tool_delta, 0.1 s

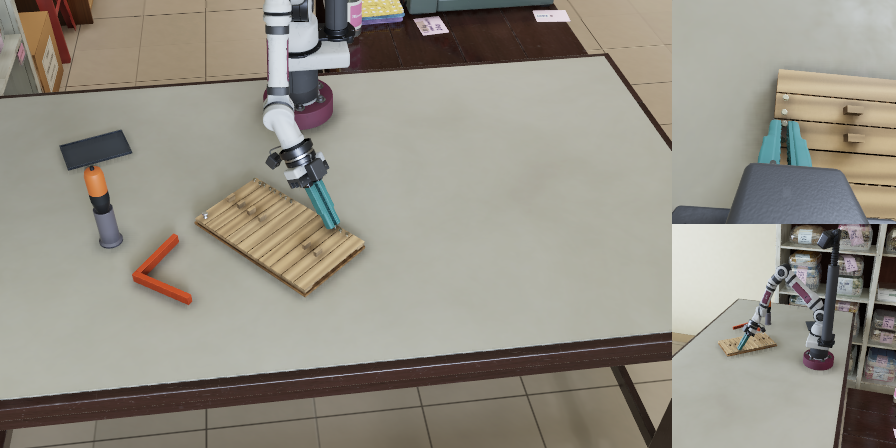R -17 1094 1207, 42 83 -36, -66 0 -75, 6. Camera 1130, 0 67 74, 100 1 0

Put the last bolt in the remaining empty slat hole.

R500500501500500500494
